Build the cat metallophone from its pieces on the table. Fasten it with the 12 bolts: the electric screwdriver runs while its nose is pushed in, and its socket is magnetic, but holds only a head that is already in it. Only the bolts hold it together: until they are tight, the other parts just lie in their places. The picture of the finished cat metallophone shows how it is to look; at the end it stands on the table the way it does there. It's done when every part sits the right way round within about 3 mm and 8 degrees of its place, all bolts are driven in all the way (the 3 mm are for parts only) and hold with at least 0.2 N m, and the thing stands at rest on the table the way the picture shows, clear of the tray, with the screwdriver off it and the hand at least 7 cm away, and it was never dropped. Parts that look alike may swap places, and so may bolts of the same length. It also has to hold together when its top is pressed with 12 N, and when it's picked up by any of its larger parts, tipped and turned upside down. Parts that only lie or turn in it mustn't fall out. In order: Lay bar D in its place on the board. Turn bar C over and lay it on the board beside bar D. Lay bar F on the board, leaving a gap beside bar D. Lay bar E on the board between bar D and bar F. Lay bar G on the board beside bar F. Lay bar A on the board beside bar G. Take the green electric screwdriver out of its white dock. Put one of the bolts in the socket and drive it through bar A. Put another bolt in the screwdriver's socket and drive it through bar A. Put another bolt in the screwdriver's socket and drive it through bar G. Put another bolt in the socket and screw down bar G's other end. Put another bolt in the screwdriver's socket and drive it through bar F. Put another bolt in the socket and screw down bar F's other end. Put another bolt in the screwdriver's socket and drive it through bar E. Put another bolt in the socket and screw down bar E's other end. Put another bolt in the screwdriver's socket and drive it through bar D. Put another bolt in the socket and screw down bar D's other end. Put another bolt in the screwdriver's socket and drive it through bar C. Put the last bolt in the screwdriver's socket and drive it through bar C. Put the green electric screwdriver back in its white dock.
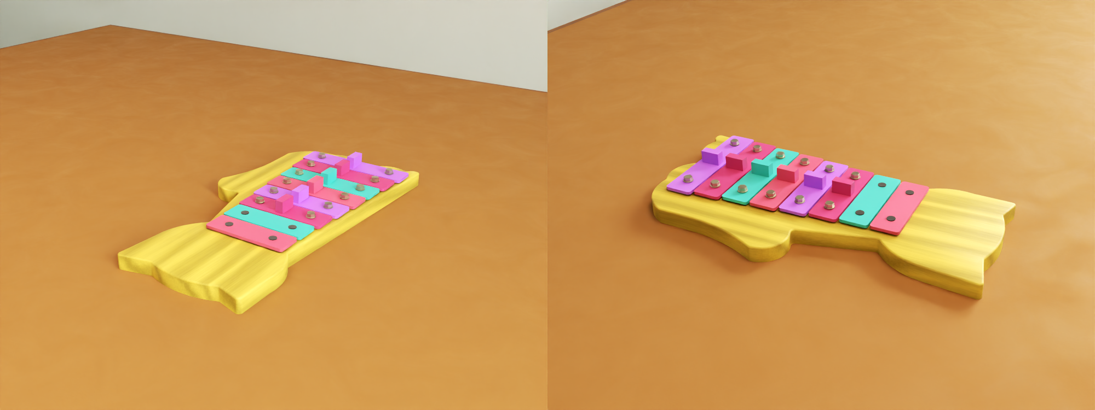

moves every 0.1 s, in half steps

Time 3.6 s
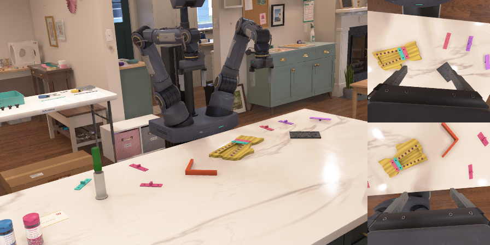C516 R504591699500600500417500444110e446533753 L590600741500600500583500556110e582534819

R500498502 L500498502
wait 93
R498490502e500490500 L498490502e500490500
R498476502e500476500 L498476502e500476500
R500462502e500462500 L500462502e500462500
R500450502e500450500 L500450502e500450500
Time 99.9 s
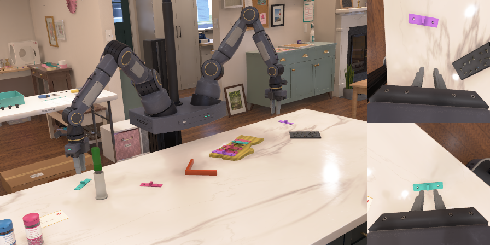C516 R383654627500600501528500596024e428542661 L612646766499600499564500423024e584519792

L562516584502506498500
L558516579500504500500
R500498502 L556516577500504500500
L548518565500506500500
L537518547
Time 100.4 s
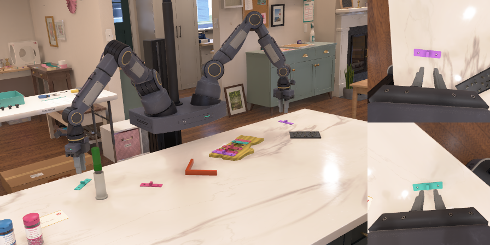C516 R383654627500600500528500596024e428542661 L629652788499600500560500420024e590526802

L523518531500502498500
L512512516
L504506508
L500502502
hold
hold
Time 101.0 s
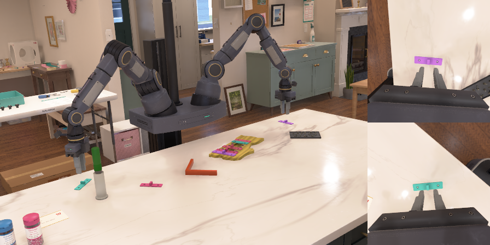C516 R383654627500600500528500596024e428542661 L631654791500600500559500419024e592529803

hold
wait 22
R500504500
R498512498
R498522498
R500530498
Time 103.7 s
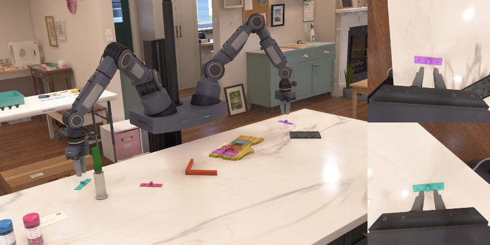C516 R383657626500600500528500596024e428544660 L631654791500600500559500420024e592529803

R502534498
R500530498
R500526500
R500520502
R500516502
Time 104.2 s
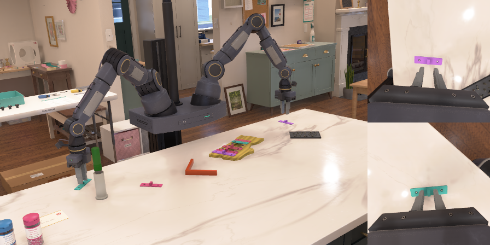C516 R384665626500600501528500596024e426549657 L631654791500600500559500420024e592529803

R500512502
R498506500
hold
hold
R500498502500500500476
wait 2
